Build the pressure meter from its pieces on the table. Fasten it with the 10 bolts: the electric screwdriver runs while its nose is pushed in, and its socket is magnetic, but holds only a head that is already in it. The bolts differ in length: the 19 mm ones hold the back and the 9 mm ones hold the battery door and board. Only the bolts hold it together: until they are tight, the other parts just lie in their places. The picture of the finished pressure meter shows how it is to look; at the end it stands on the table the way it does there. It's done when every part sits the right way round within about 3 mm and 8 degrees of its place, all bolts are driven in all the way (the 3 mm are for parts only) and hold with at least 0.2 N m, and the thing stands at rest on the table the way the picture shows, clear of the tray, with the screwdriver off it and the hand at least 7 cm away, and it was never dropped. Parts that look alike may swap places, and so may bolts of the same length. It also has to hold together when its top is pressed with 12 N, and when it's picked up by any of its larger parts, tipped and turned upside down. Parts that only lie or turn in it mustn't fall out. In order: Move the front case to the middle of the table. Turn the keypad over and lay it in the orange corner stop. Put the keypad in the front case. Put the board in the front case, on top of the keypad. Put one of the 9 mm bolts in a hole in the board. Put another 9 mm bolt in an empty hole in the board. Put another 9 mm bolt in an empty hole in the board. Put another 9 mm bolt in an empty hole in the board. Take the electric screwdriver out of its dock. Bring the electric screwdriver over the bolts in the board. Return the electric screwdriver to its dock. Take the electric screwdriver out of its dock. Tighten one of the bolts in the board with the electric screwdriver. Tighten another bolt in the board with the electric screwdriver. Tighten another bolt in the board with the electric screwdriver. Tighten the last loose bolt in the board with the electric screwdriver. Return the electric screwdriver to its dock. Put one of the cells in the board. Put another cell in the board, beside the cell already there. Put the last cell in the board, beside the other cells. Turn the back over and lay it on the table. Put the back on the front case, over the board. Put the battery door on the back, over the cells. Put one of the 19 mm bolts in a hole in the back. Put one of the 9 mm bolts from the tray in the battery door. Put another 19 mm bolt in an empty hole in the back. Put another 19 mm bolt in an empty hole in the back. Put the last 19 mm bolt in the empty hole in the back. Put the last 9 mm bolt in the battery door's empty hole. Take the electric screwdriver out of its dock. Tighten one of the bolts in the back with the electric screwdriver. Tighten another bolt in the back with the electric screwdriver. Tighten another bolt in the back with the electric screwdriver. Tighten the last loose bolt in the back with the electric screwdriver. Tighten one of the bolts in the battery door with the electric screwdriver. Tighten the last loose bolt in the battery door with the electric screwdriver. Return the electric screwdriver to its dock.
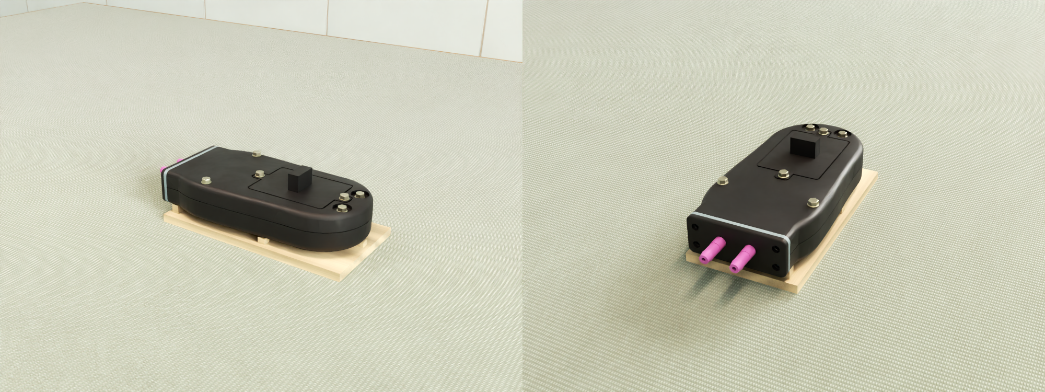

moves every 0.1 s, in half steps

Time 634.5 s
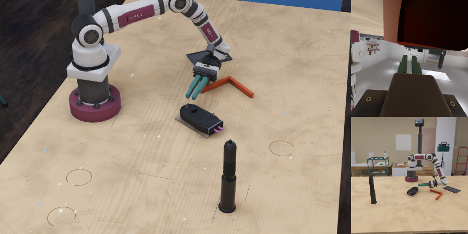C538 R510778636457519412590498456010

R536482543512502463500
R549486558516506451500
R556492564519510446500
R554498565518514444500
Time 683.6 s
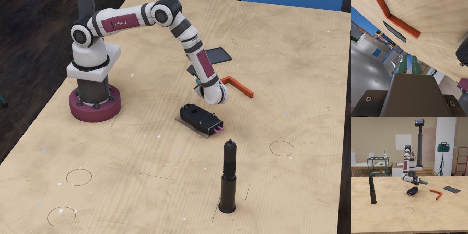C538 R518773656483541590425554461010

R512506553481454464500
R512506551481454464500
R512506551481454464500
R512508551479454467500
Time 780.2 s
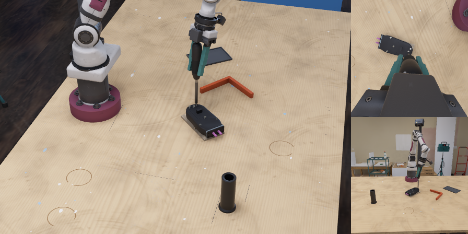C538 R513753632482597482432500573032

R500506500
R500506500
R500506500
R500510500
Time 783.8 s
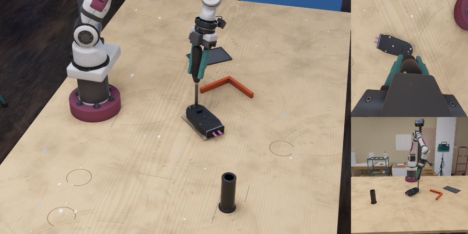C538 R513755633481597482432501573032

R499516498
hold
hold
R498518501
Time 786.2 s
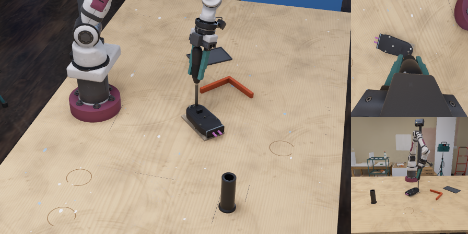C538 R513756633481597482432501573032

hold
hold
R498516501
hold
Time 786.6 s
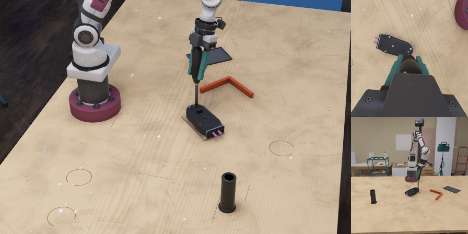C538 R513756633481597482432501573032

hold
hold
hold
hold
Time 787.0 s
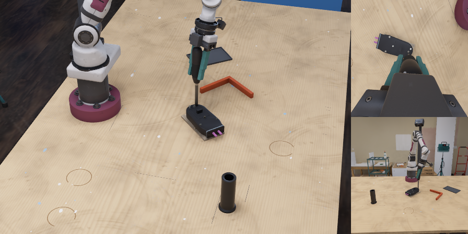C538 R513756633481597482431501573032

hold
hold
hold
hold
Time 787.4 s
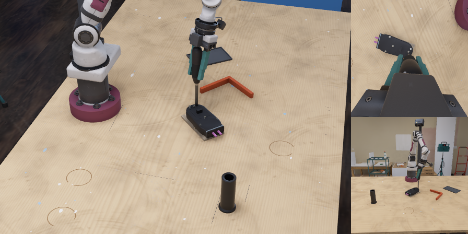C538 R513757633481597482432501573032

hold
hold
hold
hold
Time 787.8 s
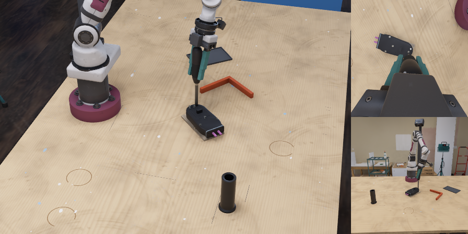C538 R513756633481597482432501573032

hold
hold
hold
hold
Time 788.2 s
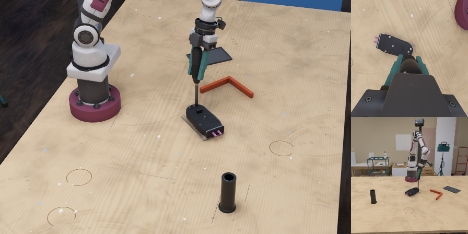C538 R513757633481597482432501573032

hold
hold
hold
hold
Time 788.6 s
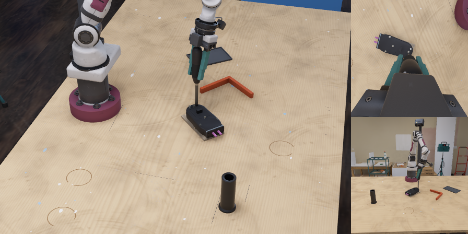C538 R513756633481597482432501573032

hold
hold
hold
hold
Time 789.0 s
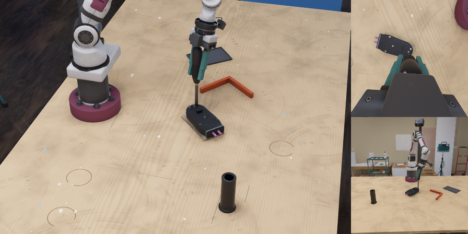C538 R513756633481597482432501573032

hold
hold
hold
hold
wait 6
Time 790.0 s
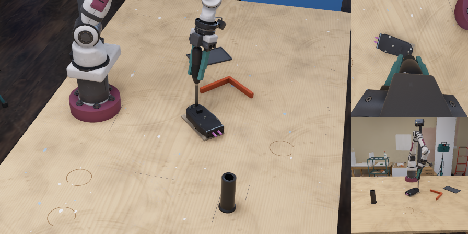C538 R513756633482597482432501573032

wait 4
R499516498
hold
R499518498
hold
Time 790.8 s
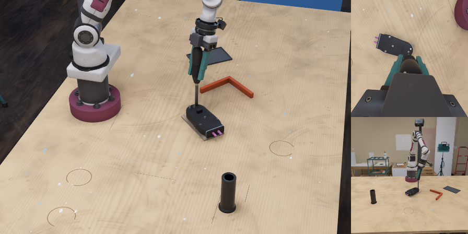C538 R513757632481597482432500573032

hold
hold
hold
hold
hold
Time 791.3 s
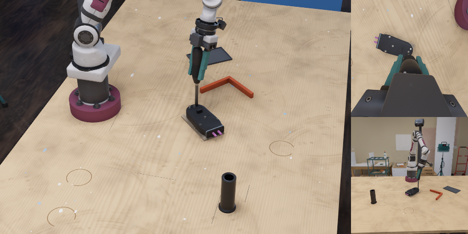C538 R513757632481597482432500573032

hold
hold
hold
hold
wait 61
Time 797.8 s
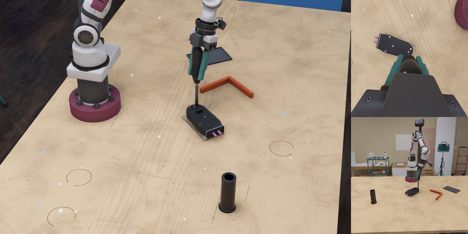C538 R513757632481597482432500573032

R498510501
R498496501
R502490493507500502500
R509494481518500509500
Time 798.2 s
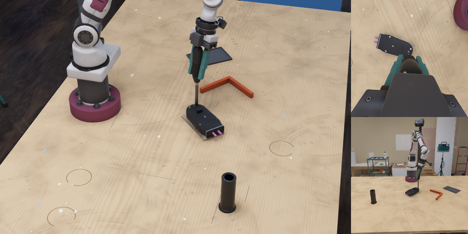C538 R514755632480597486432496573032

R516498472523500514500
R518498471523500514500
R518502471523500512500
R516508472523500512500
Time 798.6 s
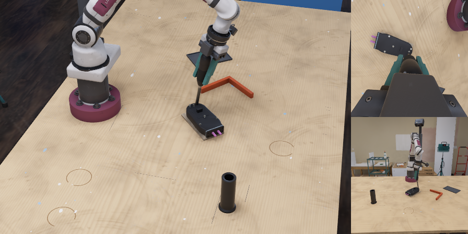C538 R517756626469595506434474570032

R516512472523500512500
R515512472523498512500
R511508480518498509500
R503502491
